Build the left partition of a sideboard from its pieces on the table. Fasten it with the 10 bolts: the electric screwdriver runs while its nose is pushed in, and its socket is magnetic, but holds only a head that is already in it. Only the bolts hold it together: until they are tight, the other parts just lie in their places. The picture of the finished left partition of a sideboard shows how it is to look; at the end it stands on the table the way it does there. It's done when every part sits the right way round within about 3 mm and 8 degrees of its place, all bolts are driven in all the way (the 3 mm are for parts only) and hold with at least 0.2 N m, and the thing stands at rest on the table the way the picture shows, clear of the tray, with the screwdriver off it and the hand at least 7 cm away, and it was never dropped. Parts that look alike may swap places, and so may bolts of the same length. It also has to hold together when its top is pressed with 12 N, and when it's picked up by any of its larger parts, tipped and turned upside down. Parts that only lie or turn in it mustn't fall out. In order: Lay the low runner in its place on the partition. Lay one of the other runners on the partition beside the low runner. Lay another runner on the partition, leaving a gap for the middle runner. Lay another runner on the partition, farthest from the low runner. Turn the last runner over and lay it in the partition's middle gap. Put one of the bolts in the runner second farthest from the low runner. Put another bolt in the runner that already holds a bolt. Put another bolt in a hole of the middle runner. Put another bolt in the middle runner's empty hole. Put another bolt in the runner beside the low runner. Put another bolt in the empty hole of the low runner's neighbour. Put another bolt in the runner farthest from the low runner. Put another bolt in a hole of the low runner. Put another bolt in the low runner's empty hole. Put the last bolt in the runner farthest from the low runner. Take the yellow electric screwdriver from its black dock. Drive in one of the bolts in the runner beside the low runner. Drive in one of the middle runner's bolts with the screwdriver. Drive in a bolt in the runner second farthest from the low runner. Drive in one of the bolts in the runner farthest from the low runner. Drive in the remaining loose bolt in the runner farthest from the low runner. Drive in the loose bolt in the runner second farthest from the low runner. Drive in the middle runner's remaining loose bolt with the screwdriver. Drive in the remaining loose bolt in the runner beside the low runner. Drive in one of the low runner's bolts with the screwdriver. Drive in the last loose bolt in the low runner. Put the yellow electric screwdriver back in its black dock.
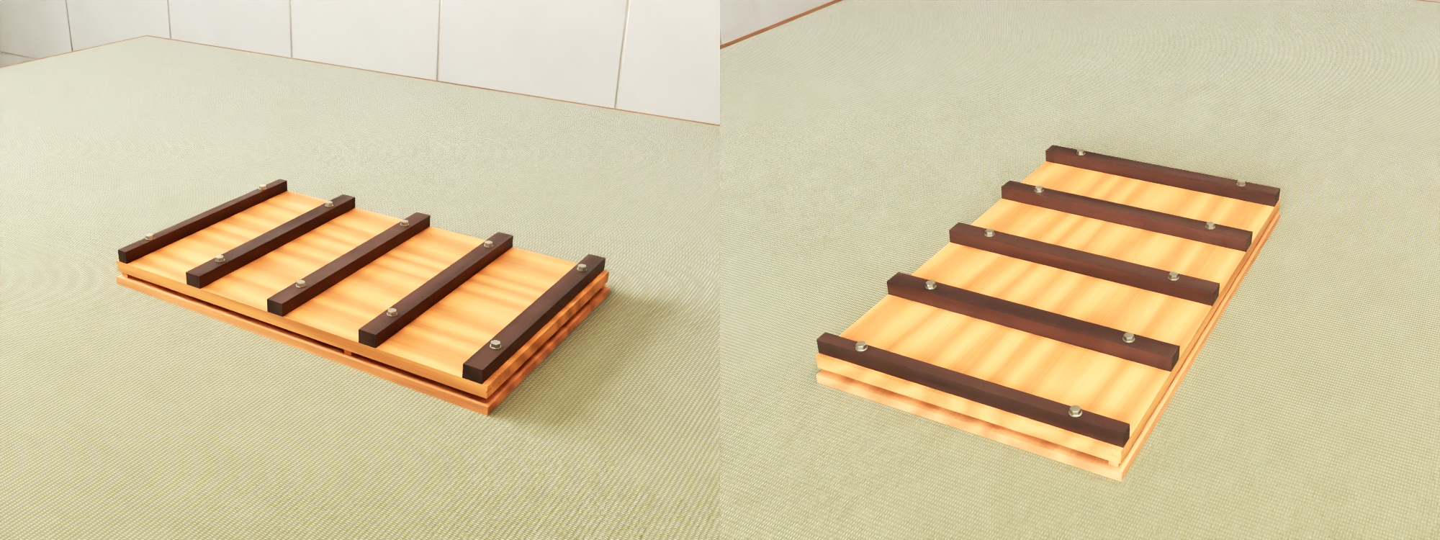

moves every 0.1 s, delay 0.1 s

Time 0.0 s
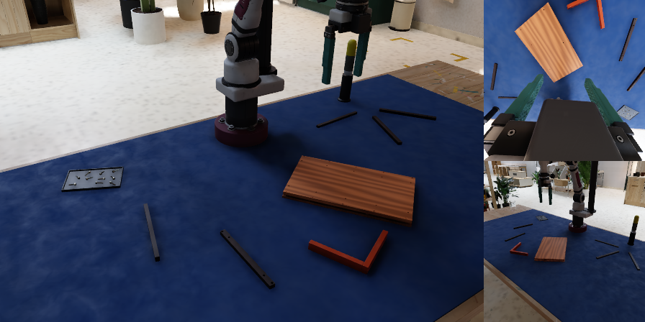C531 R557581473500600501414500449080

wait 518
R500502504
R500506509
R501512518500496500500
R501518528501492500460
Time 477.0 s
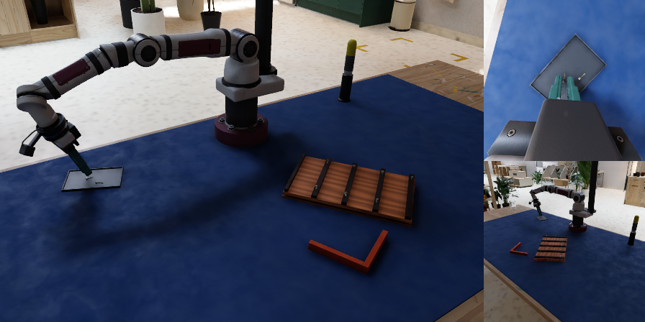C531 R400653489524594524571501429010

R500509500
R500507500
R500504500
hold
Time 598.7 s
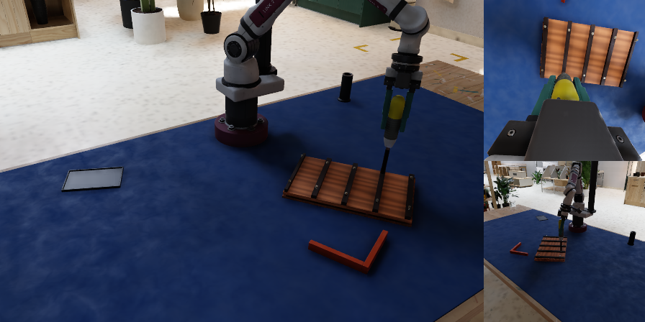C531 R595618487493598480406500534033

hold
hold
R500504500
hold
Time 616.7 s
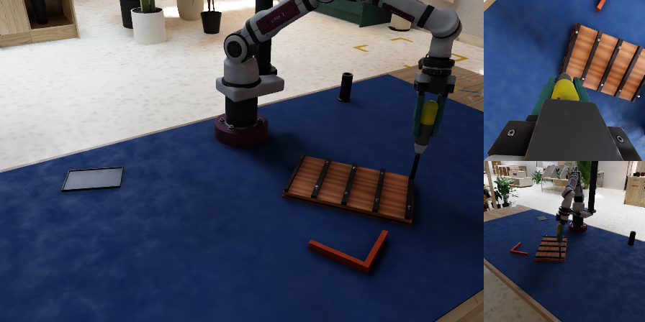C531 R613619480497598480401500516033

R500505500
hold
R499506500
hold
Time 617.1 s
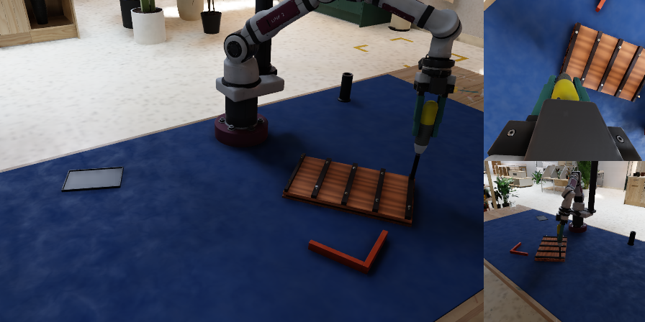C531 R613619480497598480401500516033

R500505500
R500505500
hold
hold
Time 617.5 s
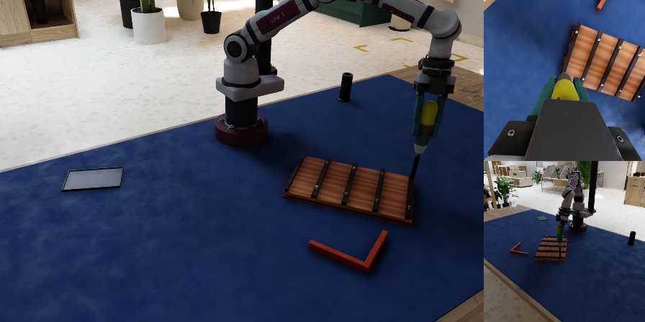C531 R613619480497598480401500516033

R500505500
R500506500
hold
hold
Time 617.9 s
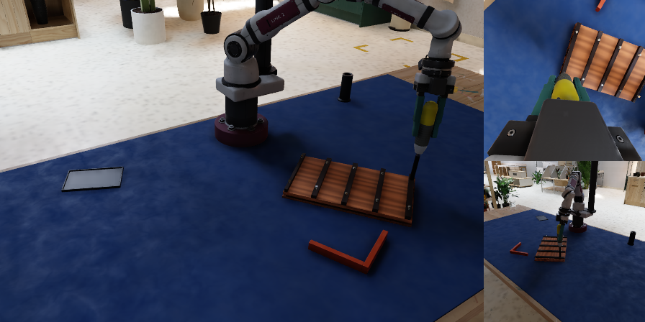C531 R613619480497598480401500516033

hold
R499505500
hold
hold
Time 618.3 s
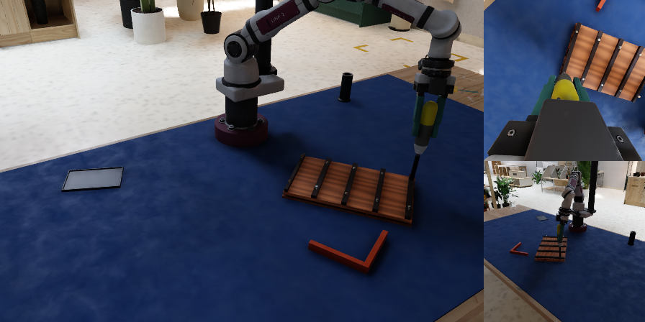C531 R613619480497598480401500516033

R500506500
hold
hold
hold
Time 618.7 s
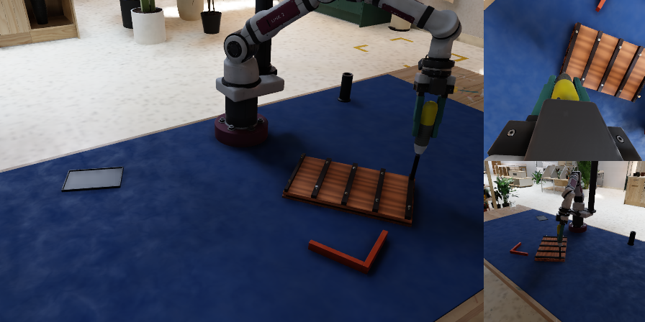C531 R613619480497598480401500516033

hold
hold
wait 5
R499505500500499500500
R500504500500497500500
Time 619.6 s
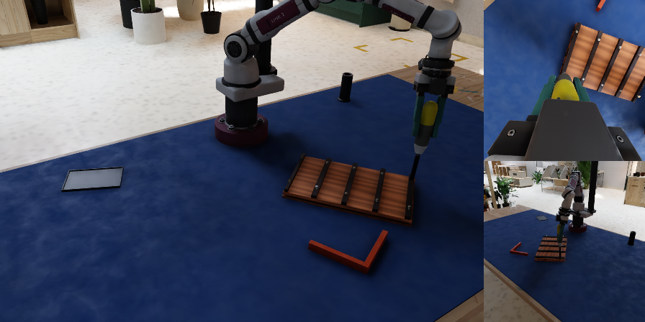C531 R613619480497598480401500516033

R500493500500497500500
R499476500500498500500
R499475500
hold
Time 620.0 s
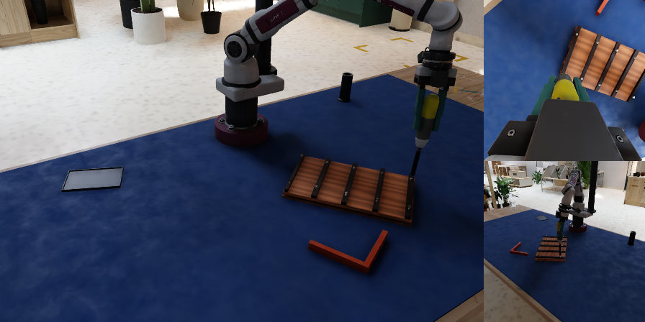C531 R613613480498598479401500513033

R500498500
R500500500
hold
hold
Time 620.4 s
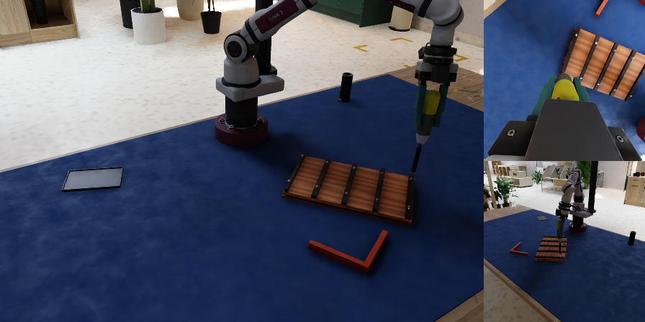C531 R613612480498598479401500513033

hold
hold
hold
hold
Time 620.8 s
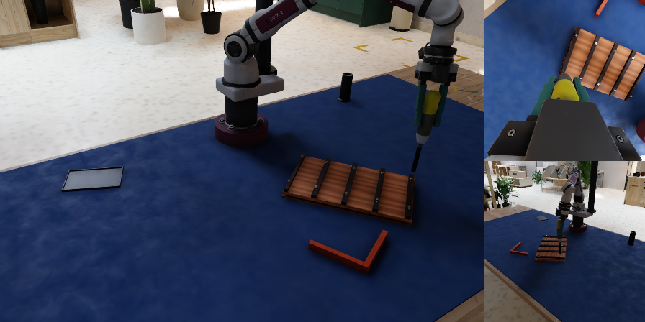C531 R613612480498598479401500513033

hold
hold
hold
hold
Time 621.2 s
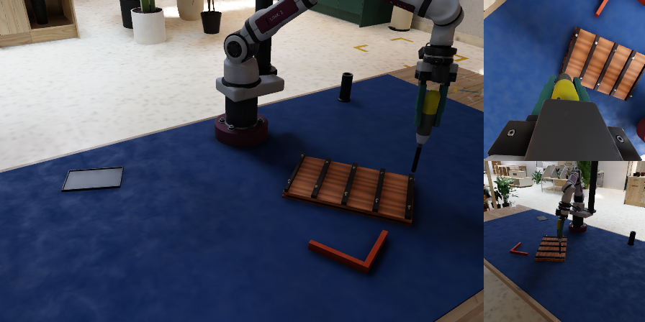C531 R613612480498598479401500513033

hold
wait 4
R499499498
R498499494
R495499487
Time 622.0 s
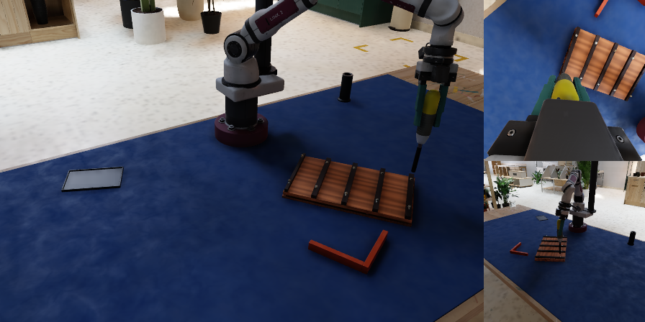C531 R612612479498598479401500513033

R491499477500501500500
R489499469500502500500
R487499464
R486499462499502500500
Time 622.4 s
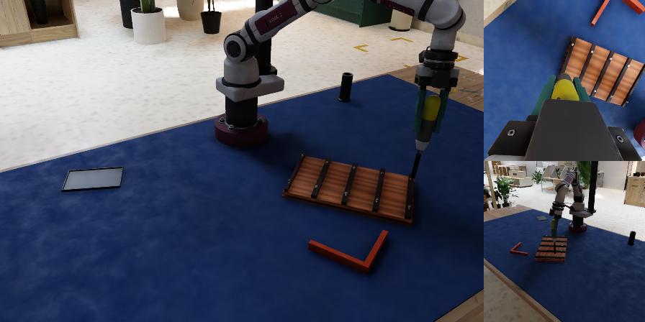C531 R609612470497598480401500514033

R486499462
R487499465499501500500
R490499472499501500500
R493499481
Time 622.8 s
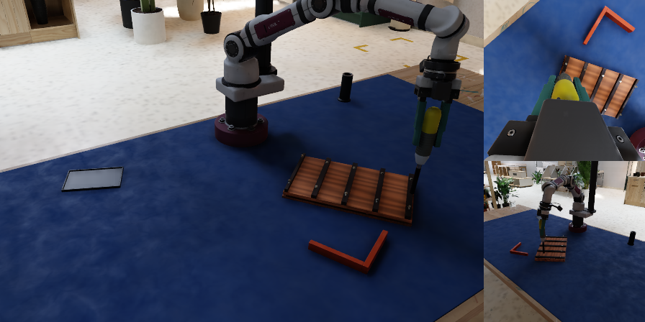C531 R603612454497598480401500516033

R496499488
R498499494
hold
hold
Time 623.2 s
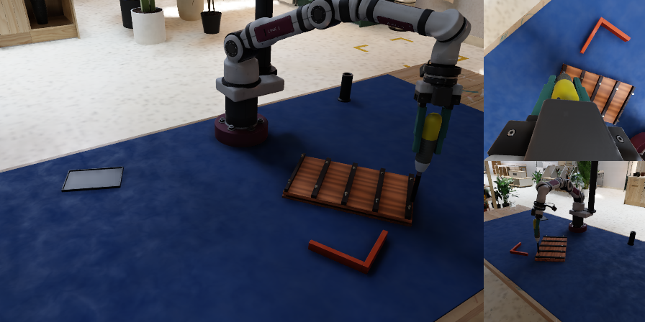C531 R601612448497598479401500517033

hold
hold
R500499500
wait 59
R500501501
R500503503
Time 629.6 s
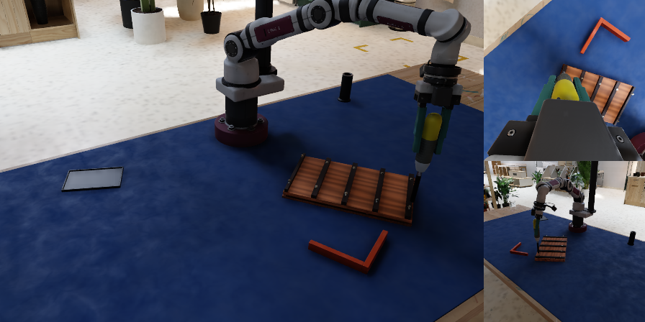C531 R601612448497598479401500517033

R500505503
R499505501
R500505500
R500506501
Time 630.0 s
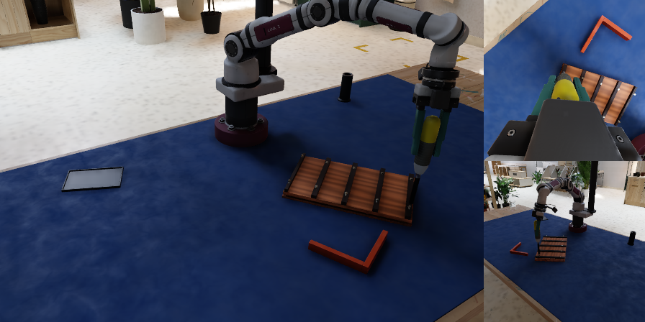C531 R601614449497598479401500517033

R500506501
R500505500
R500505500
R500505500
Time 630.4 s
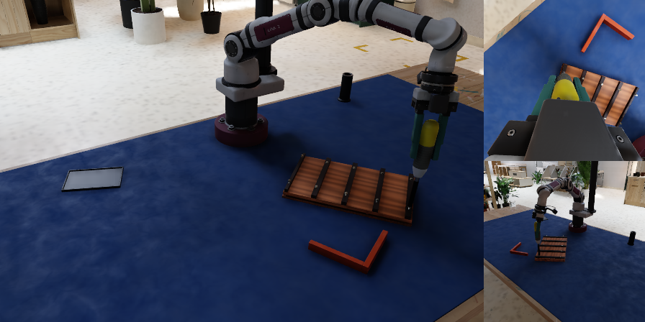C531 R601616449497598479401500517033

R500504500
R500504499
hold
R500504500
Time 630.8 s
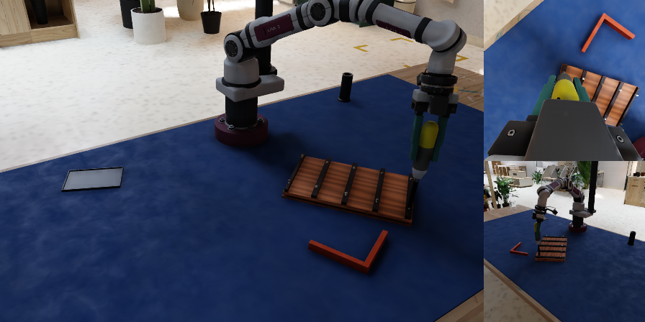C531 R601617449497598479401500517033

R500504500
hold
R500504499
hold
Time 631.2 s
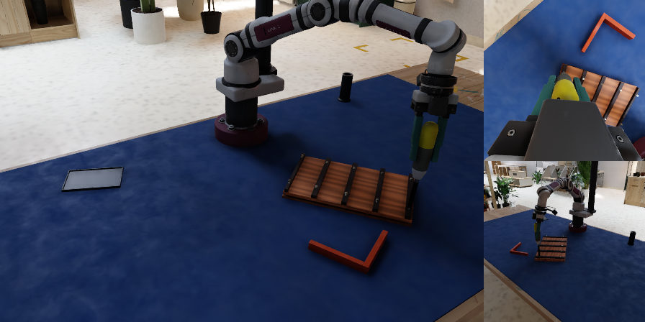C531 R601617449497598479401500517033

R500504500
R500504500
R500505500
hold
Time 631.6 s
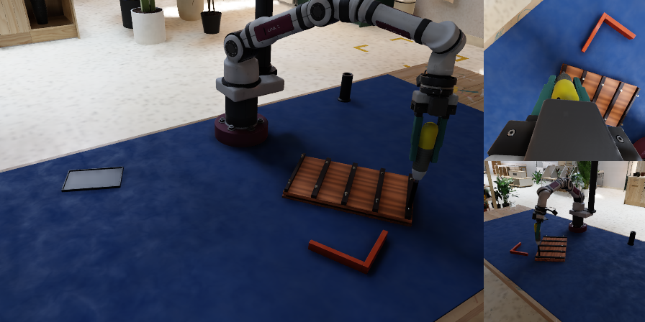C531 R601618449497598479401500517033

hold
hold
R500505499
hold
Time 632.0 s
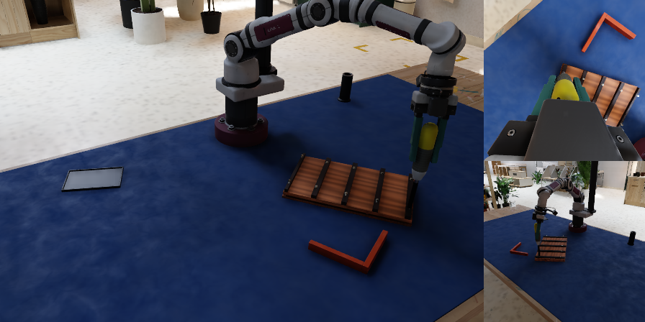C531 R601618449497598479401500517033

hold
R500505500
hold
hold
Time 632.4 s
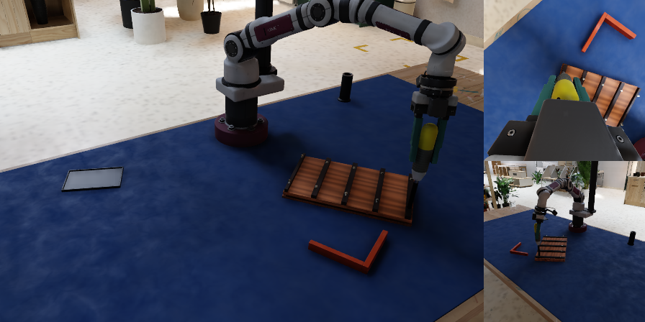C531 R601618449497598479401500517033

hold
R500505499
hold
R500505500
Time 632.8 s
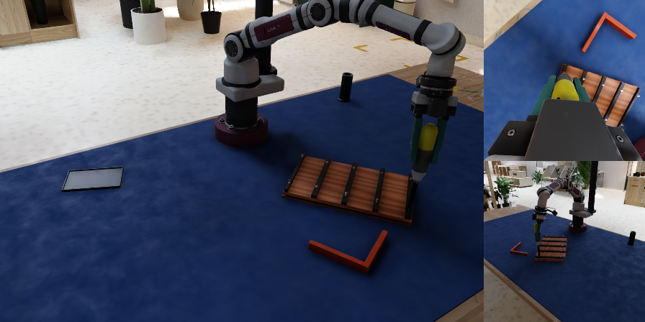C531 R601618449497598479401500517033

R500505500
hold
hold
R500505500
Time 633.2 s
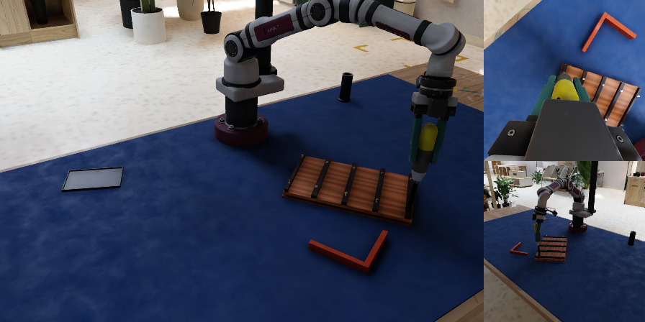C531 R601619449497598479401500517033

hold
R500505499
hold
R500505500
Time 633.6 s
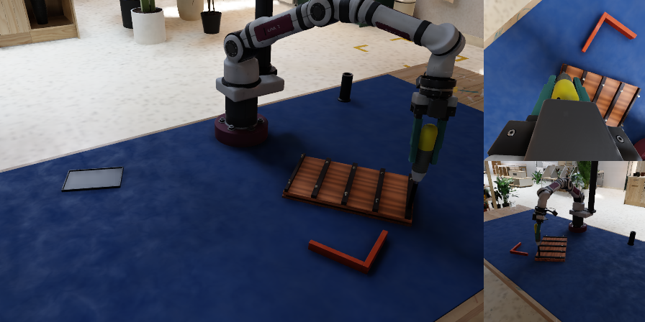C531 R601619449497598479401500517033

R500505500
hold
hold
R500505500
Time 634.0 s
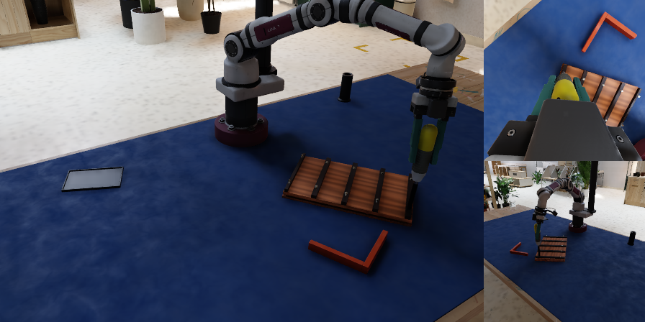C531 R601619449497598479401500517033

hold
R500505499
hold
R500505500
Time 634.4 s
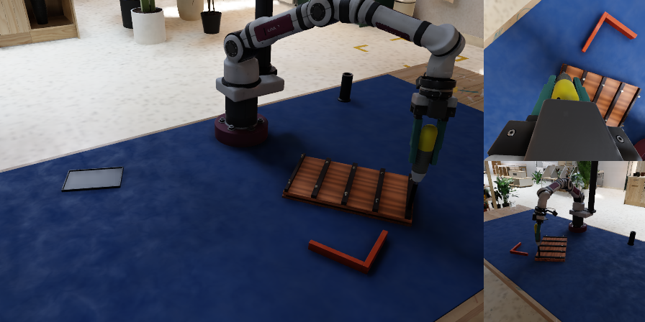C531 R601619449497598479401500517033

R500506500
R500505500
hold
hold
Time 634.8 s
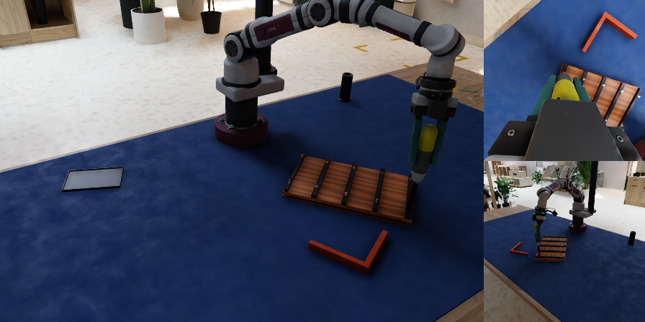C531 R601619449497598479401500516033

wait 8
R500504500500498500500
R500499500500496500500
R500484500
R500473500
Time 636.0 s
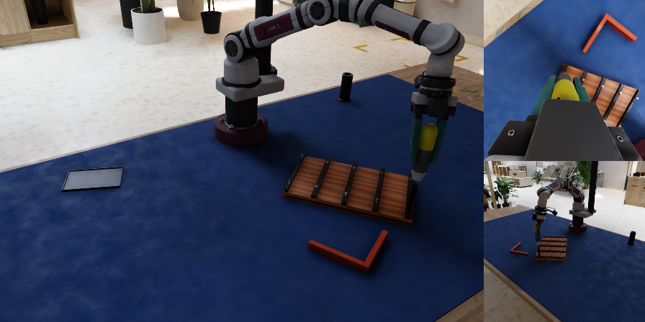C531 R601618449497598479401500513033

R500479500
R500494500
hold
hold
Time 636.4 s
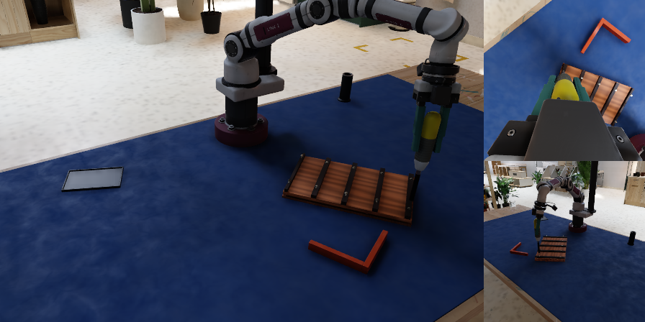C531 R601612449498598479401500513033

hold
hold
hold
hold
